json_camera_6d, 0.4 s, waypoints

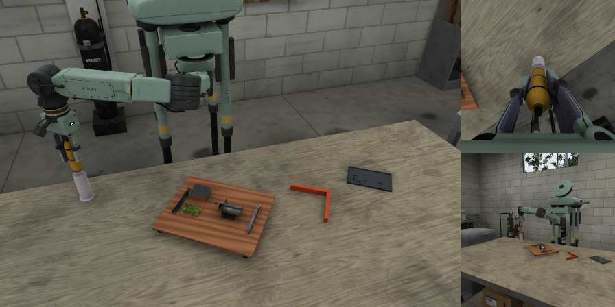R -483 5 1042, 2 81 58, -91 -22 34, 29. Base. Camera 779, -1 -81 -58
{"arm": {"position": [-0.483, 0.005, 1.042], "rotation": [-0.405, 0.537, -0.740, -0.914, -0.223, 0.338], "gripper": 0.029}, "base": [0.000, 0.000, 0.000]}

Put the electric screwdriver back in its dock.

{"arm": {"position": [-0.483, 0.006, 1.043], "rotation": [-0.405, 0.544, -0.735, -0.914, -0.223, 0.339], "gripper": 0.056}, "base": [0.000, 0.000, 0.000]}
